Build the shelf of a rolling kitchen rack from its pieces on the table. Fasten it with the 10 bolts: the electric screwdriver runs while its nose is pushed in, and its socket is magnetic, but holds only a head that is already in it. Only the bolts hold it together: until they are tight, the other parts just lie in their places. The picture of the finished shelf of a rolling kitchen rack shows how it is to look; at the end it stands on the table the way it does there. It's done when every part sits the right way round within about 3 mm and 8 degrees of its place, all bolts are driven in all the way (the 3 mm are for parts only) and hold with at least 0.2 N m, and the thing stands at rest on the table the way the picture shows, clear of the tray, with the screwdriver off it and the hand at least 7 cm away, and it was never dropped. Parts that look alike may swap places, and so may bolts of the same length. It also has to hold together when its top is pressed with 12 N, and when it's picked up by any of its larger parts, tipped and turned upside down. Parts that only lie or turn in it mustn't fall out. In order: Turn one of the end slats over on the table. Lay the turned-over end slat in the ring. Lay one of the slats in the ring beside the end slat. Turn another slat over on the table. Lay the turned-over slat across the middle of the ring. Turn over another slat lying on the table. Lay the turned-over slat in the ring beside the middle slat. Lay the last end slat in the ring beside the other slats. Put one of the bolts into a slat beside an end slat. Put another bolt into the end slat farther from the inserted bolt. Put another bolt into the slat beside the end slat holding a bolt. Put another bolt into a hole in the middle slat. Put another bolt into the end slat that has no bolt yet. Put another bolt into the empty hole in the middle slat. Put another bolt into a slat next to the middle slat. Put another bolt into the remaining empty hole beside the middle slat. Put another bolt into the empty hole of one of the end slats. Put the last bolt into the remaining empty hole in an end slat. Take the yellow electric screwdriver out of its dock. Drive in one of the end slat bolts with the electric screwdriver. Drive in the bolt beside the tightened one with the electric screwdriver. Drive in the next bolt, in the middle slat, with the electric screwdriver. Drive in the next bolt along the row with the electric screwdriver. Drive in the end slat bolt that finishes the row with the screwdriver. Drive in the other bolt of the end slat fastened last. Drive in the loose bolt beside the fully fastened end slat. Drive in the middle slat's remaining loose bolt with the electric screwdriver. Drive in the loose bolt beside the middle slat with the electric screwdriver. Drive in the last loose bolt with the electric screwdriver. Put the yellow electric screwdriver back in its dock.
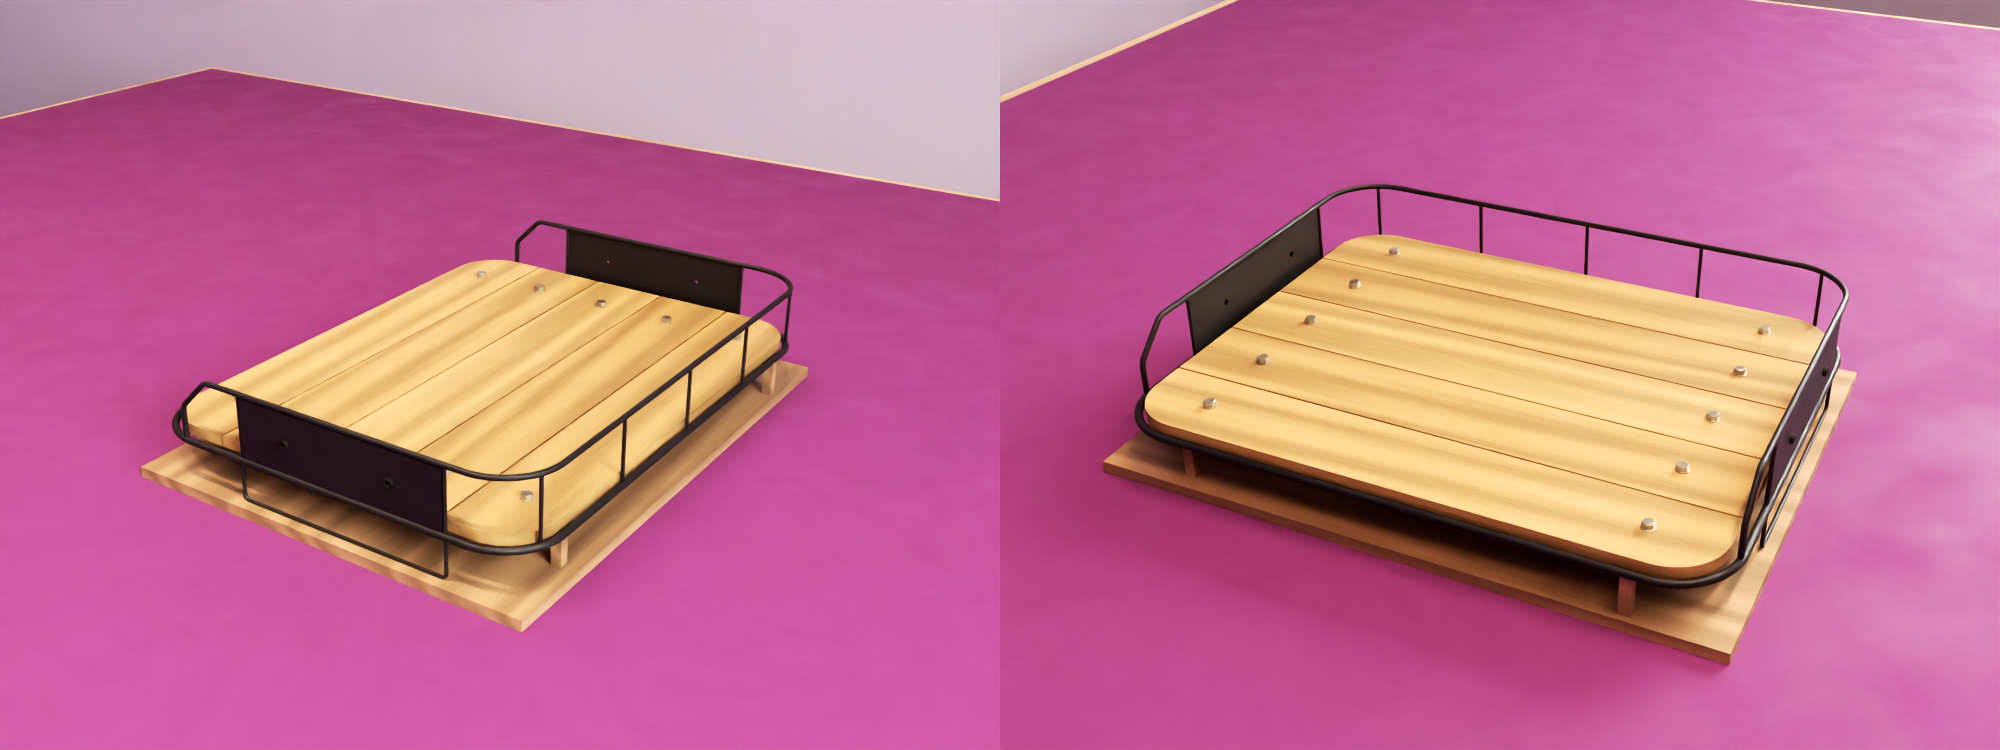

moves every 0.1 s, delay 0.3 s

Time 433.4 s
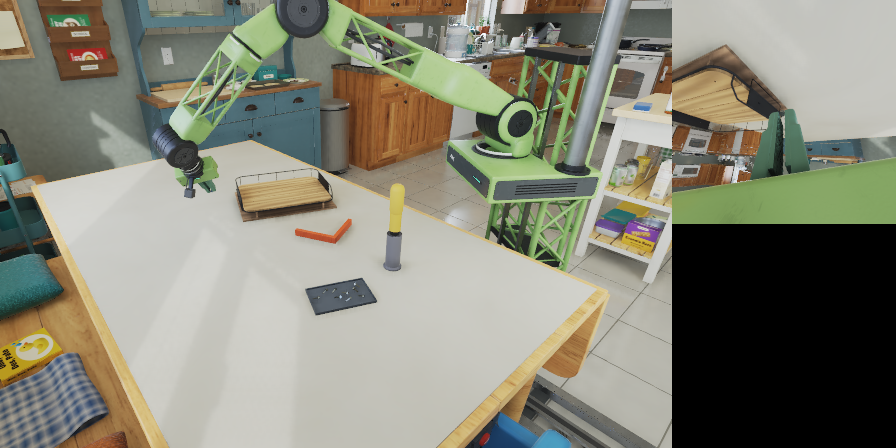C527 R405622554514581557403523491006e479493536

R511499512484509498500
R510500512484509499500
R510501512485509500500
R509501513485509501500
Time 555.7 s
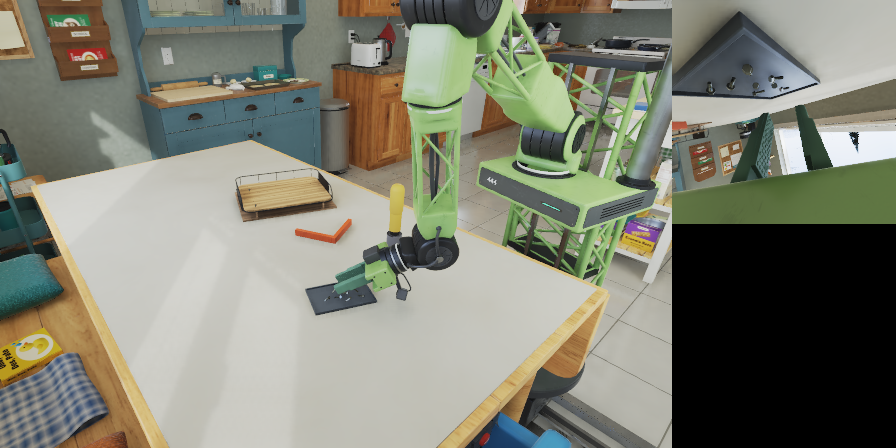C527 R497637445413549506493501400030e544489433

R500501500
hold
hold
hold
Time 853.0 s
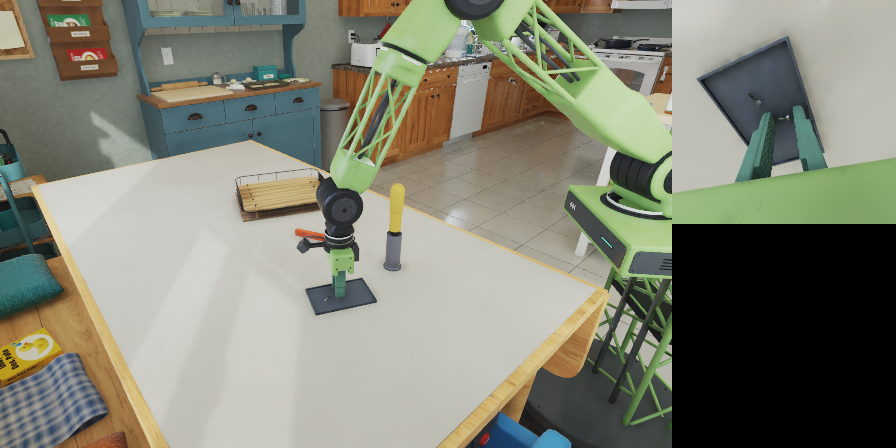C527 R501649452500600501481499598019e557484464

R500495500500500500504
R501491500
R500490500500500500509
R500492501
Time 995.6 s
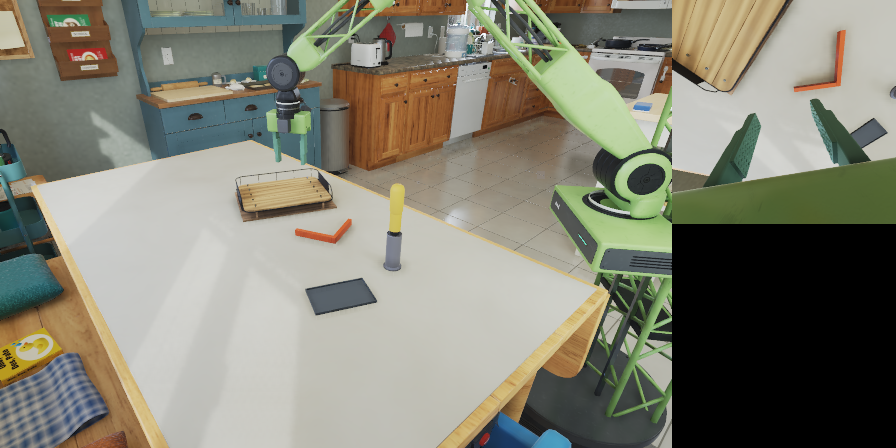C527 R471594532500600500597500474061e565468520

R538490468500484500500
R538490469500484500500
R538490470500484499500
R539489471499484499500
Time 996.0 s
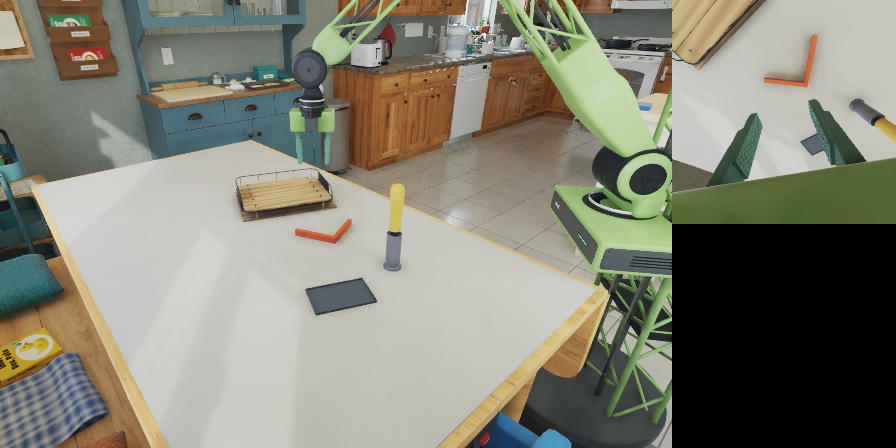C527 R490589517500600501600500501062e580453510

R539490471499484499500
R538490470500485499500
R537491469500484499500
R538490469500484500500
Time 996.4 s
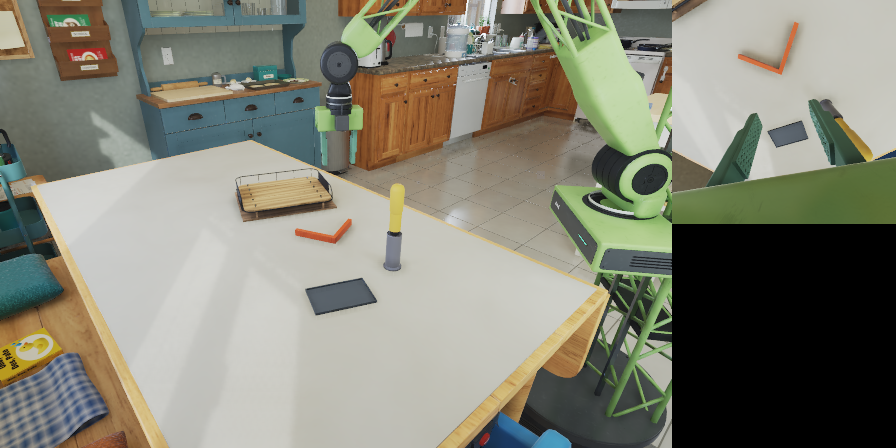C527 R505585506500600500597500523062e589445505

R539490470500484500500
R538490469500484499500
R535493472500485499500
R531497475499487499500
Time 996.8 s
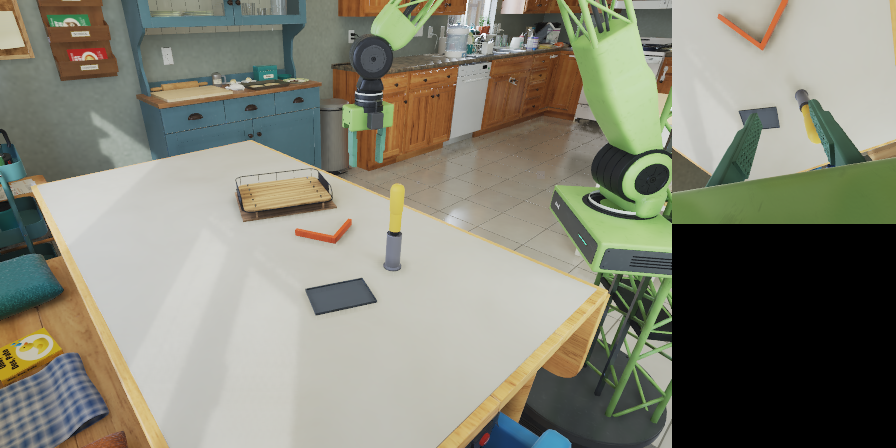C527 R521581493500600501589500545062e602437498

R522505482499491499500
R512514491500495500500
R504518497
R501514500
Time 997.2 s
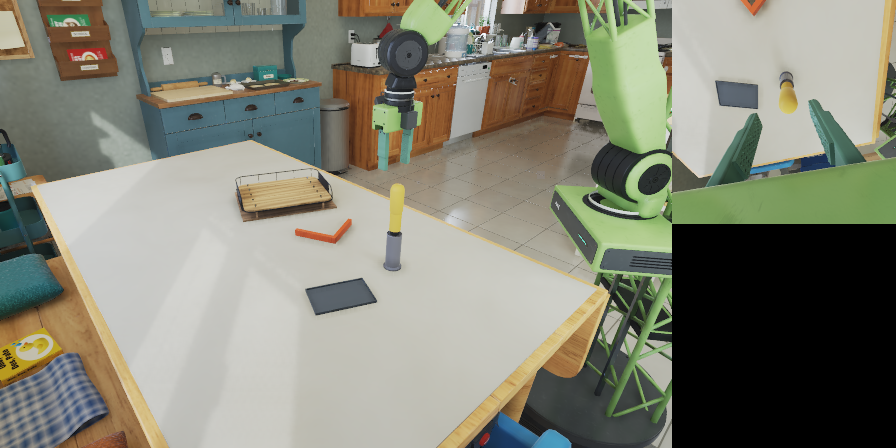C527 R536579481500600501577499563062e613431492

R500508501
hold
R501501501
hold
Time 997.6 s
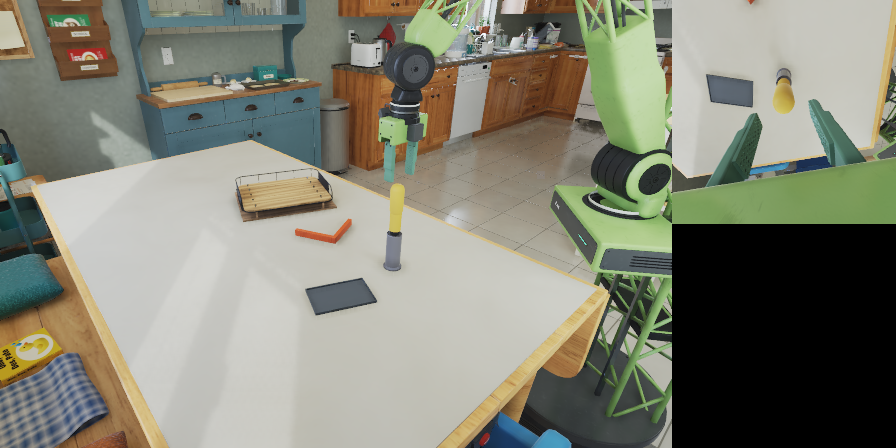C527 R538585480500600501576499565062e611432490

R500500500
hold
hold
hold
hold
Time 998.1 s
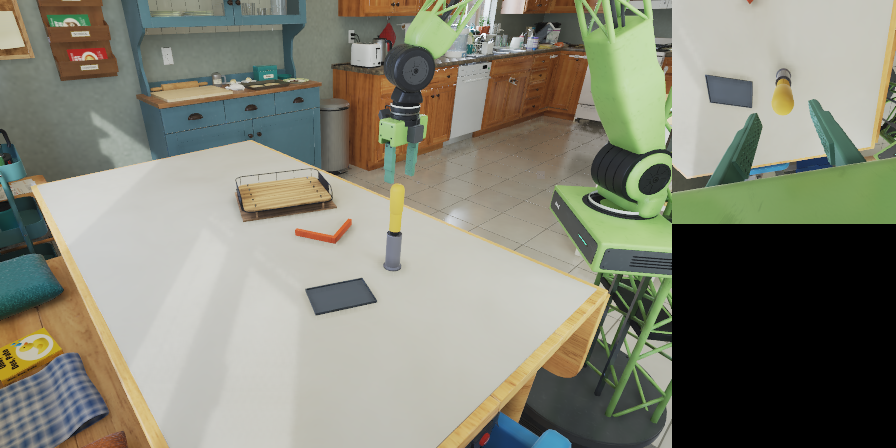C527 R538586480500600501576499565062e611432490

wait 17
R500501500500500500497
R500506500
R500512500500500500495
R500520500
R499525500500500500496
R498528501
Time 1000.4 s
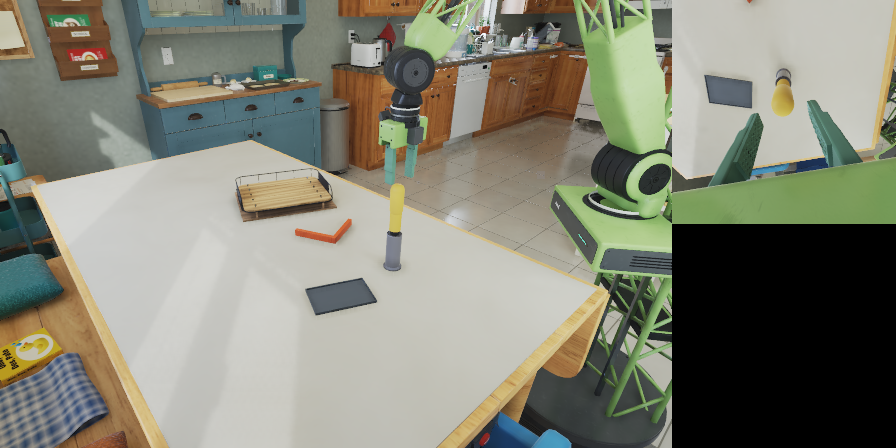C527 R538587480500600501576499565055e610433490

R498528501
R498526500
R499524500
R500520501
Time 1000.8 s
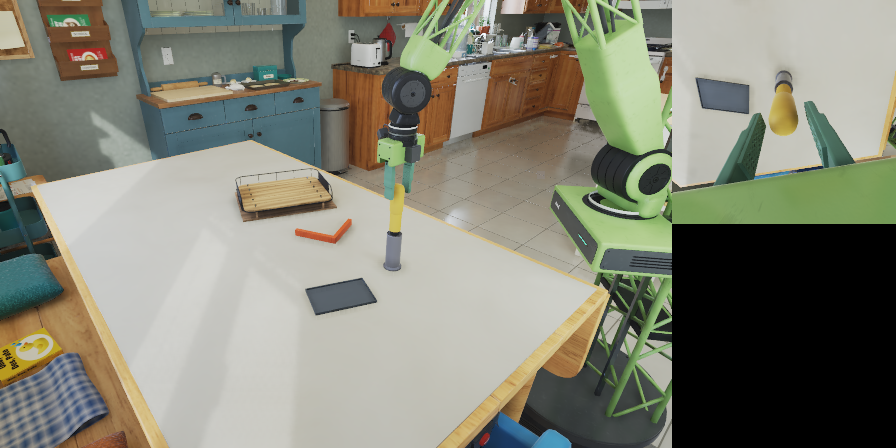C527 R537600480500600501576499565052e600439489

R501516501500500500503
R500512500500500500503
R500509500500500500495
R500507500
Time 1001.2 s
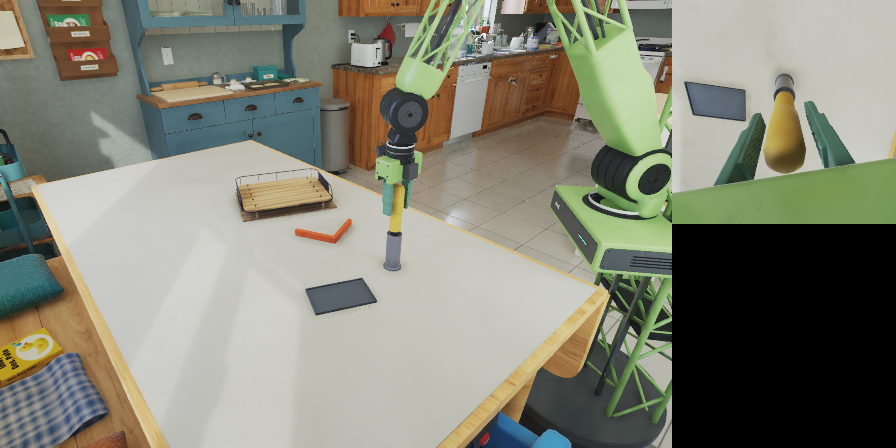C527 R537608481501600501576499565052e594443488

R501505501
hold
R500500500
R500500499500500500460
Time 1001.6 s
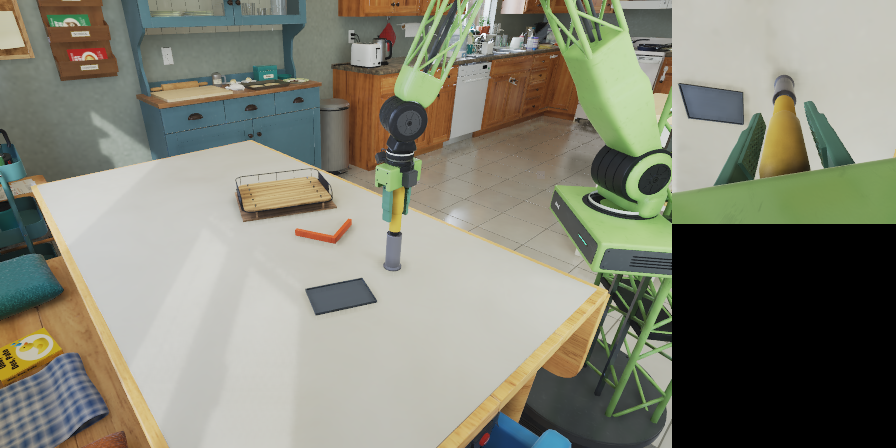C527 R537612480501600501576499565050e590445488

R500500500500500500460
R500500500500500500462
hold
hold
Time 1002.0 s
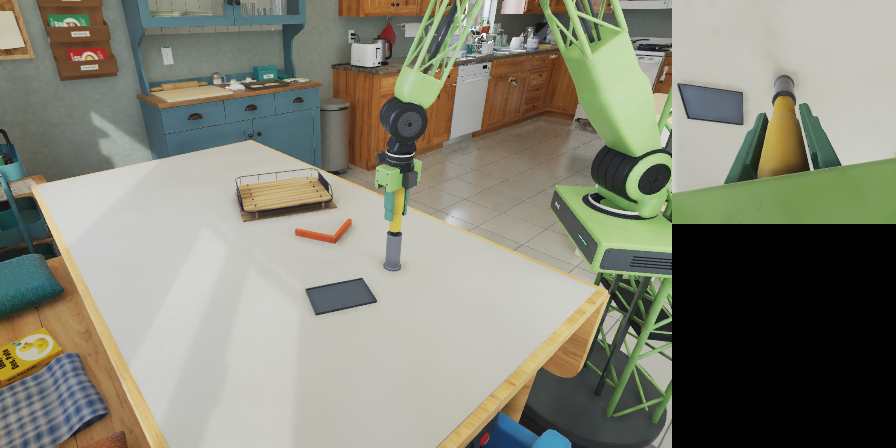C527 R537612480500600501576499565035e590446488

hold
hold
hold
hold
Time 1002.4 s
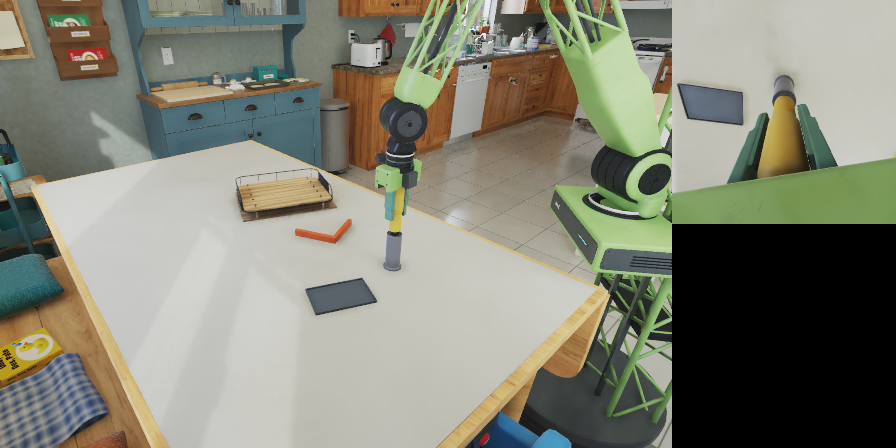C527 R537612480501600501576499565034e590446488

hold
hold
hold
hold
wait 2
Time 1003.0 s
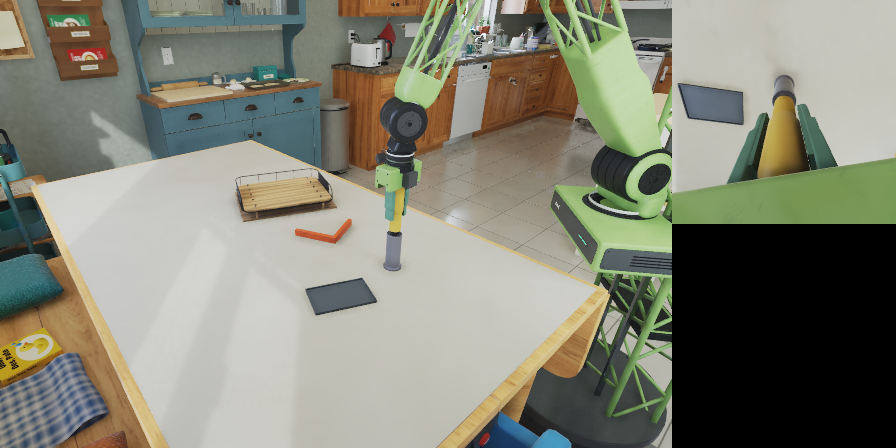C527 R537612480500600500576500565034e590446488

hold
hold
hold
hold
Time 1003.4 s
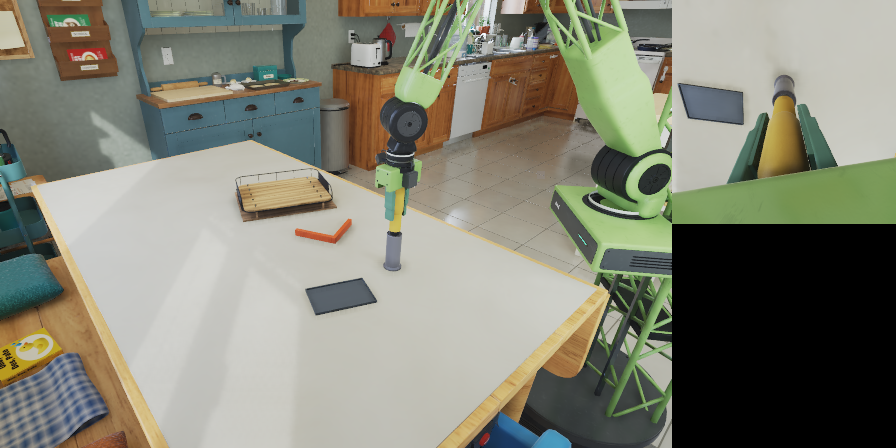C527 R537612480500600500576500565034e590446488

hold
hold
hold
hold
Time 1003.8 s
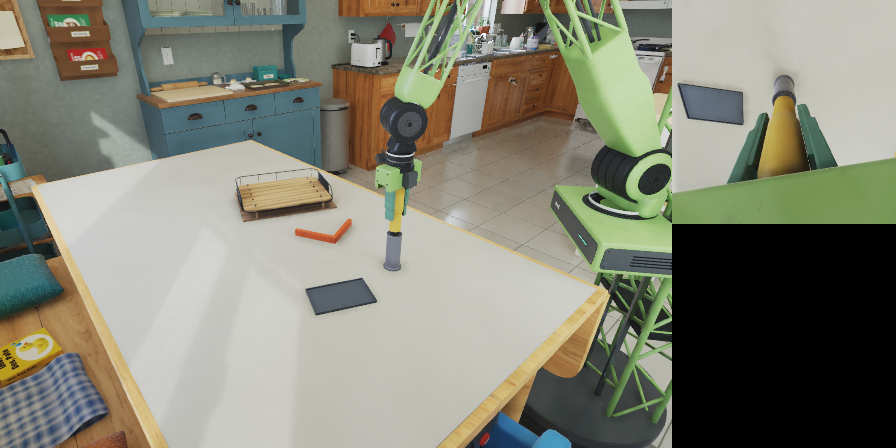C527 R537612480500600500576499565034e590446488

hold
hold
hold
hold
R500499500
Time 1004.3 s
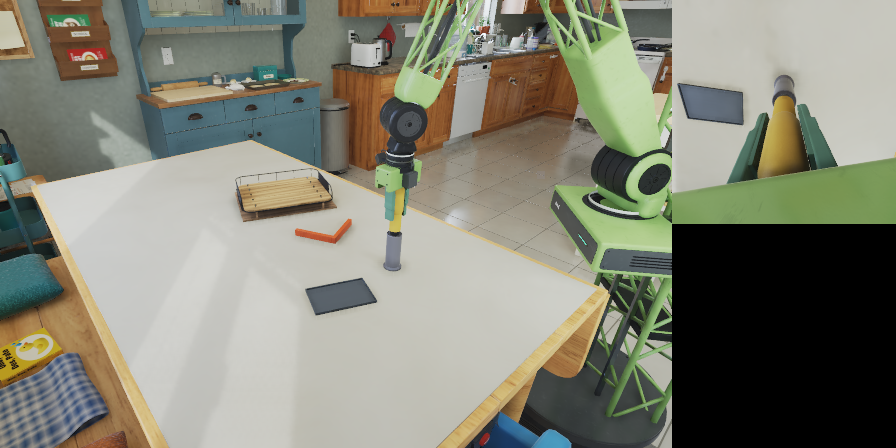C527 R537612480501600501576499565034e590446488

R500496500
R500491500
R500484501
R500476501
R500468500
R500464500
R500465500
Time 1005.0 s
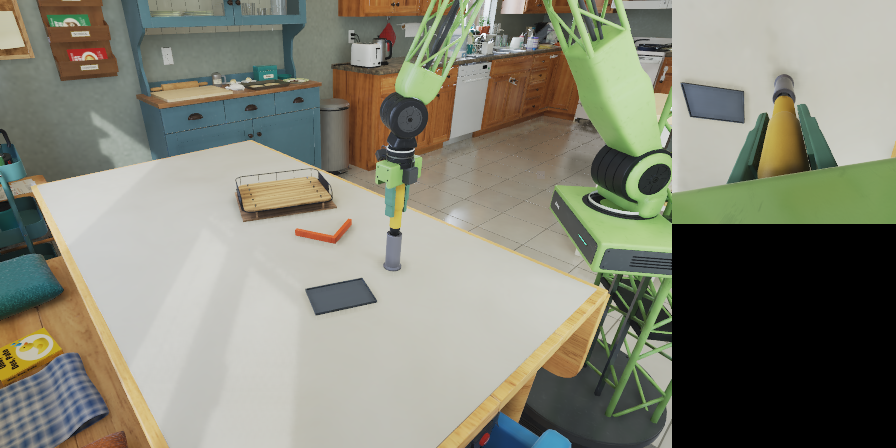C527 R537609481500600501576499565034e593444488

R501469500
R501475499
R499484502500501500500
R495493508500504500500
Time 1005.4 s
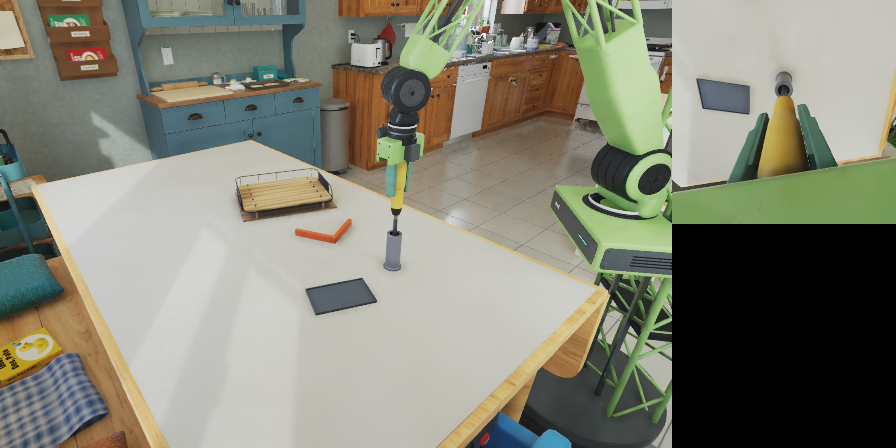C527 R537595481501600501576499565034e604436490

R490499517500508500500
R485501527500513500500
R482501535500516500500
R481502538500517500500
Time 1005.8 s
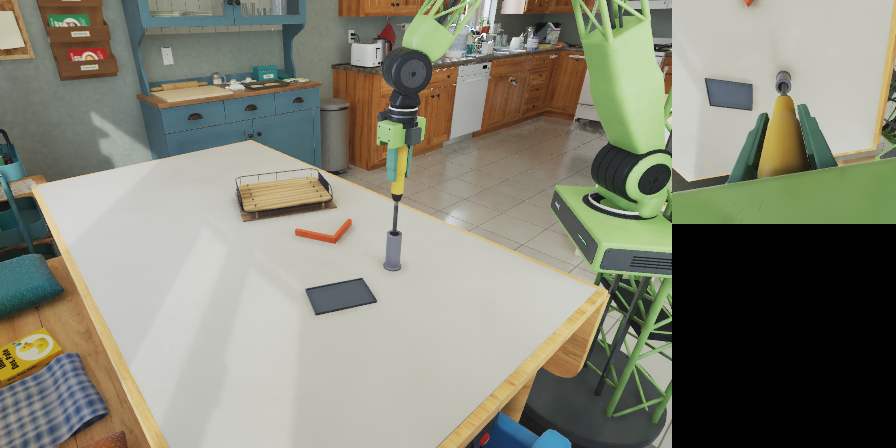C527 R536587483500600501578499562034e608434492

R480502539500518500500
R480501539500518500500
R480500539500518500500
R481499538501518500500
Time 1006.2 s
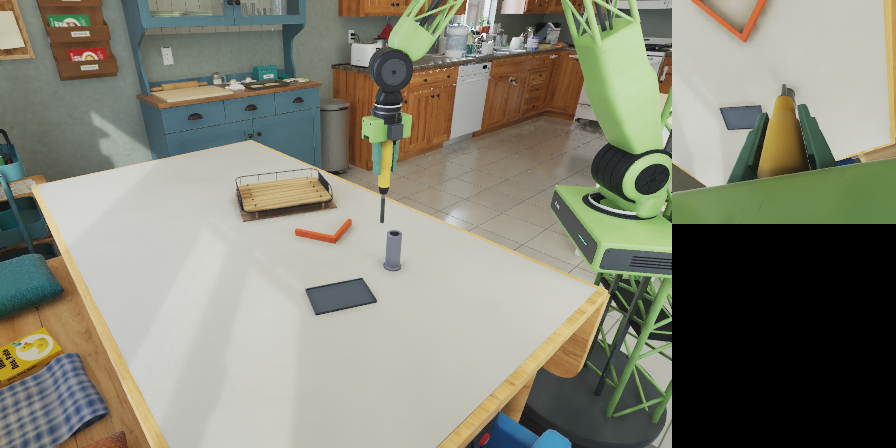C527 R530588496501600500589499545034e604436499

R480500538501518501500
R479501538500518501500
R479501539500518500500
R480501539501518500500
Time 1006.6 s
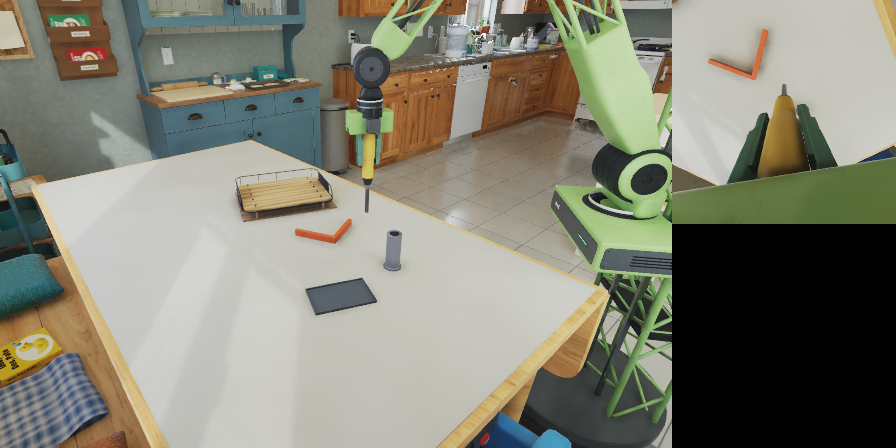C527 R521589513501600500598499518034e598439508

R480501539501518500500
R481500538500517500500
R480501538500517500500
R480501538500518501500
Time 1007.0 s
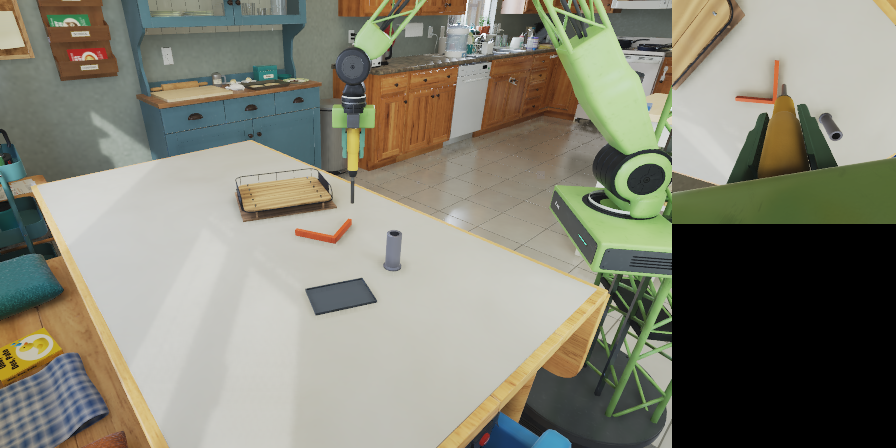C527 R512589530501600500600499491034e592444517

R479502538501518501500
R480502538501518500500
R480502538500518500500
R481502539500518501500
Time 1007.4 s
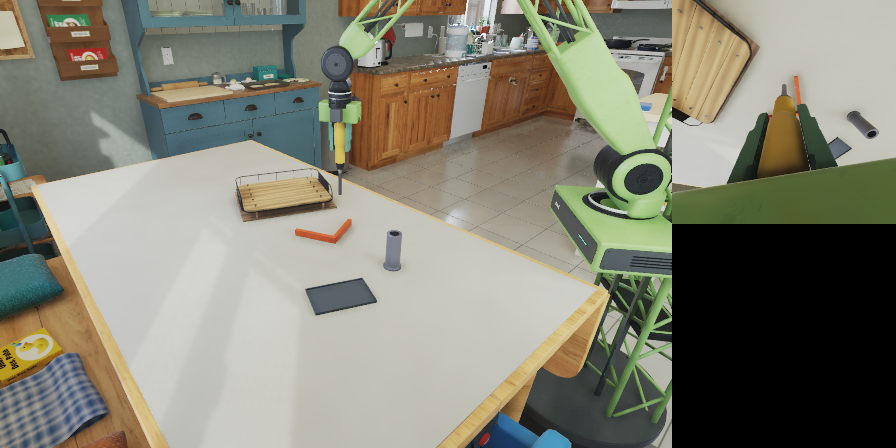C527 R502590548500600500592500461034e585451529

R481503538500517501500
R482503535501516500500
R485506530501514500500
R490512520500510500500
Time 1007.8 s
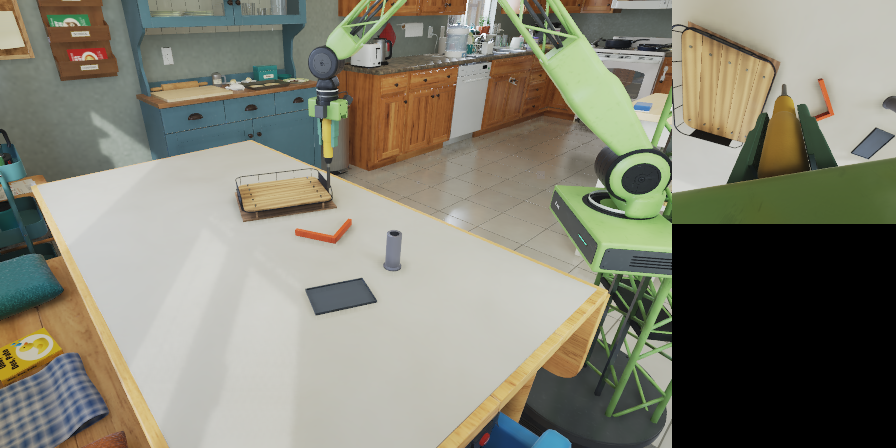C527 R494591563500600500580500440034e581456536

R495515510500505500500
R498514504
R500508501
R501504500
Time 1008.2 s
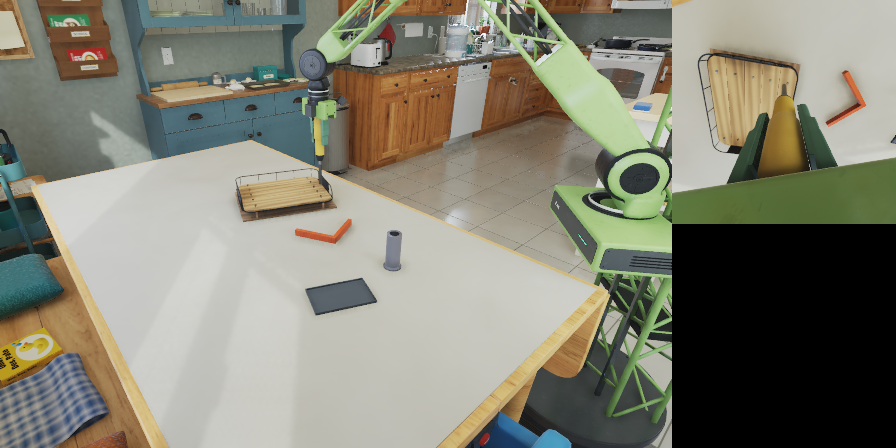C527 R488594576500600500566500425034e575463544

hold
hold
hold
hold
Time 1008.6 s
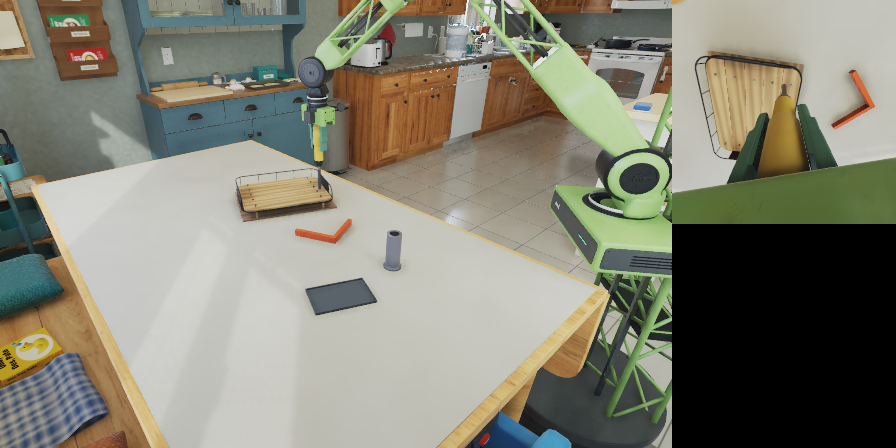C527 R487599577500600500565500424034e573466545

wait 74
R500500499
R500501495
R501502492
R502503491
R502504492
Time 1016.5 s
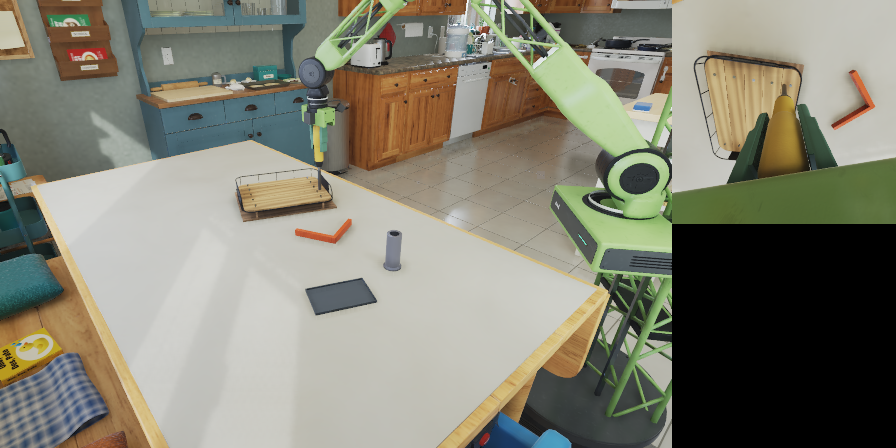C527 R487600576500600500565500424034e573466545

R501503495
R500502498
hold
hold
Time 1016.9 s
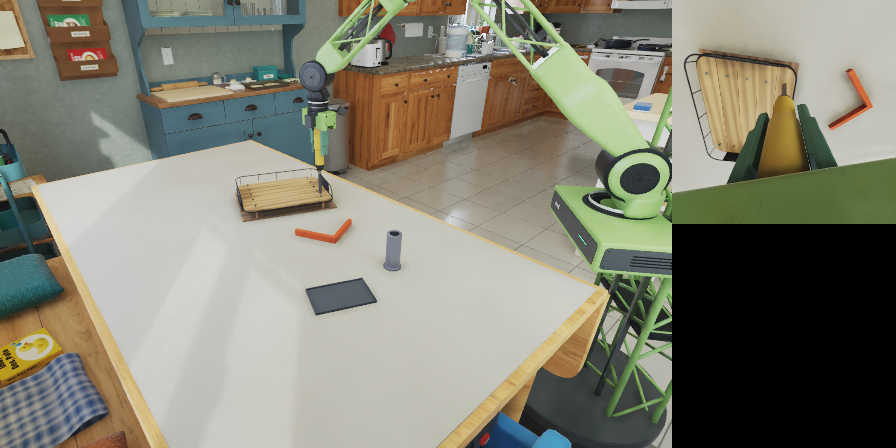C527 R488602573500600500565500424034e573466543

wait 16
R500500500
R500503500
R500504500
R500503500
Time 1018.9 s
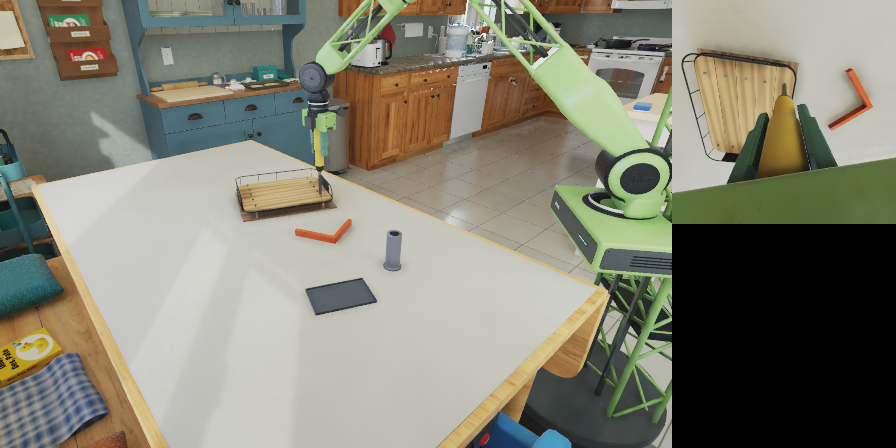C527 R488602573500600500565500424034e572466543

R500503500500500501500
R500504500
R499506500
R499506500
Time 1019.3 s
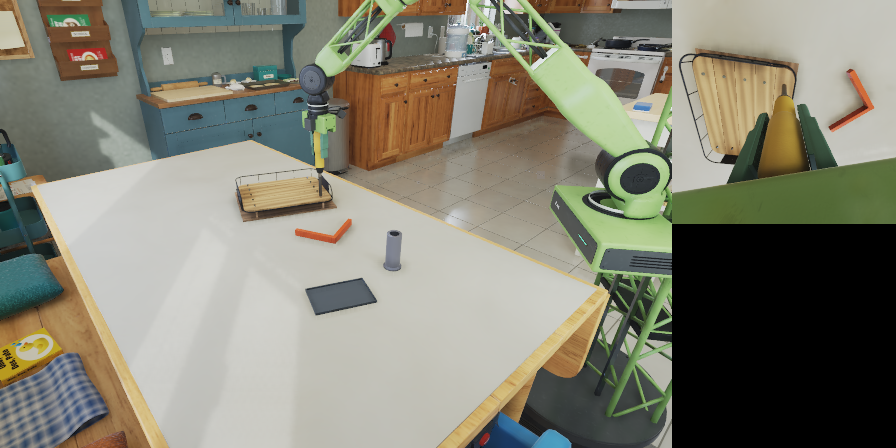C527 R488604573501600500565499424034e571467543

hold
R499504500
hold
R499505500
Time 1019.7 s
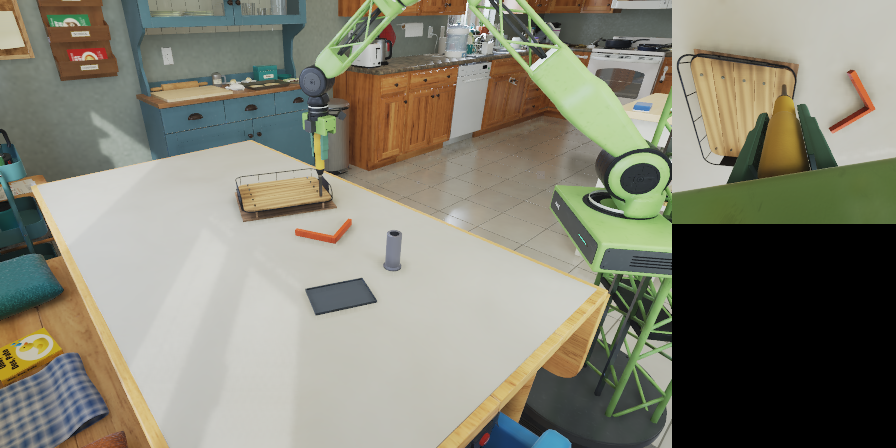C527 R488605573501600500565499424034e571467543

hold
R499506500
hold
hold
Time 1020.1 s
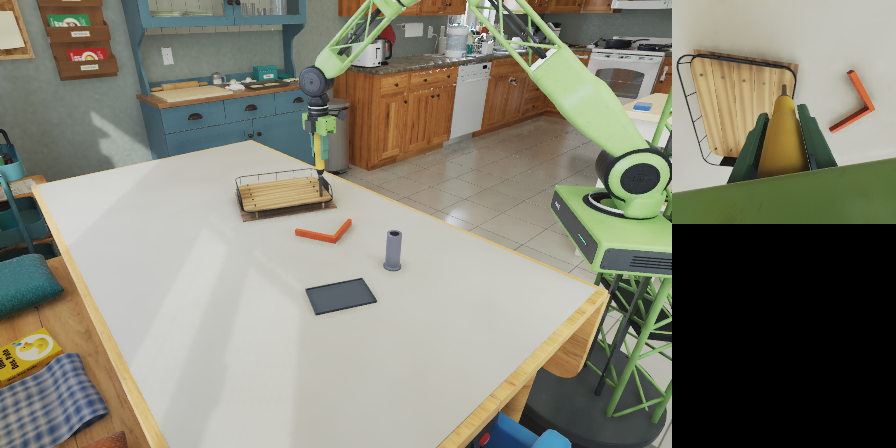C527 R488605573501600500565499424034e571467543

hold
hold
hold
hold
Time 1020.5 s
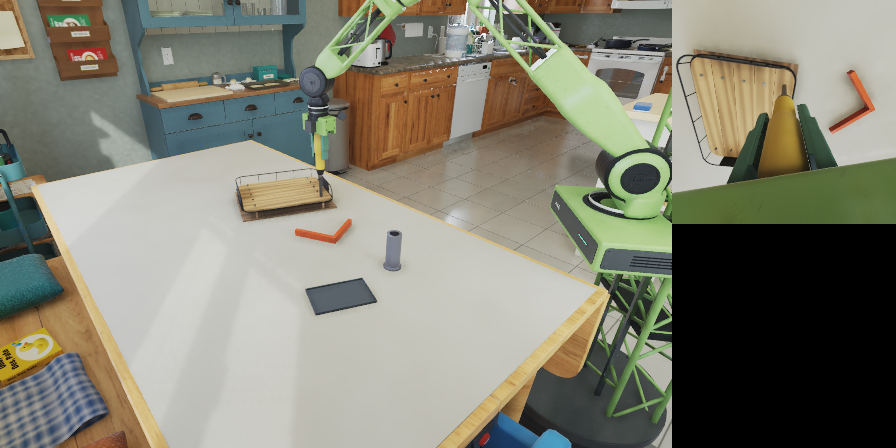C527 R488605573501600500565499424034e571467543

hold
hold
hold
R499506500
